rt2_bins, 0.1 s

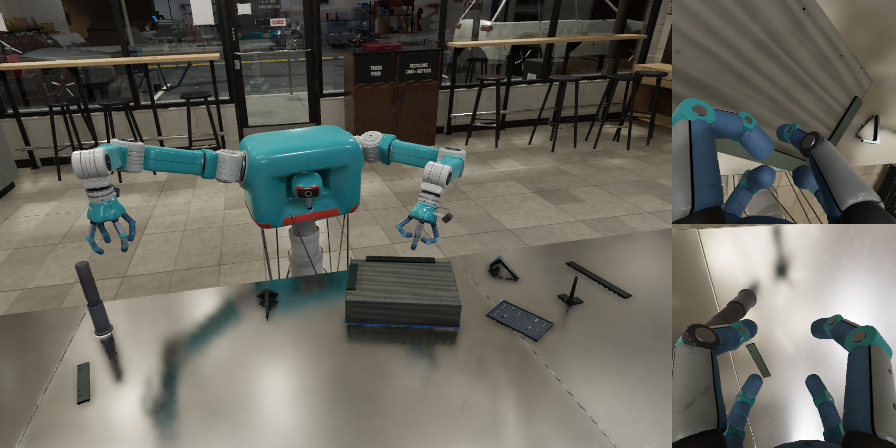R 400 -617 263, 0 0 -100, 85 53 0, 64, tips 0 -39 123, 39 0 123, 0 39 123, -39 0 123. L 571 166 163, 21 -42 -88, 78 -48 41, 6, tips 0 0 123, 19 0 91, 0 -19 91, -19 0 91. Base. Camera 1525 -431 793, -84 31 -45, 36 93 -3

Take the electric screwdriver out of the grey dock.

0 127 117 126 128 128 128 125 128 128 128 128 128 128 128 128 128 128 128 128 128 128 128 128 128 128 242 128 128 128 128 128 128 128 128 128 128 128 128 128 128 128
